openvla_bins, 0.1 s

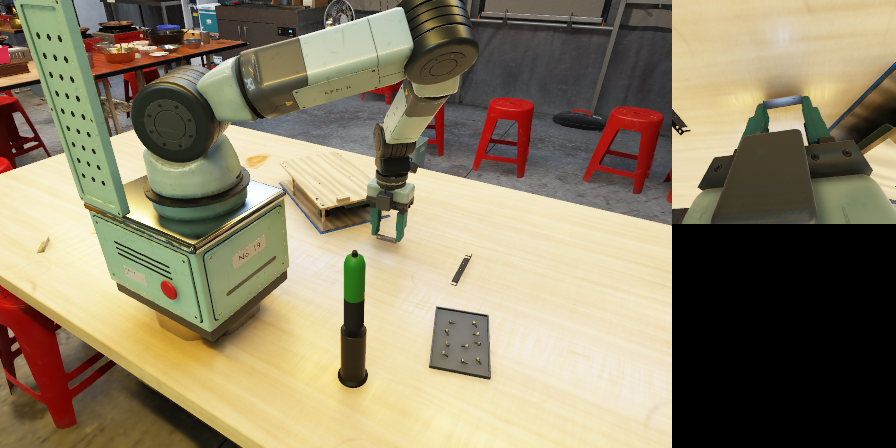R 119 18 1039, 0 86 51, -89 -23 38, 48. Camera 579, -1 -86 -51

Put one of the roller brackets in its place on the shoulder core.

129 128 129 119 133 138 104
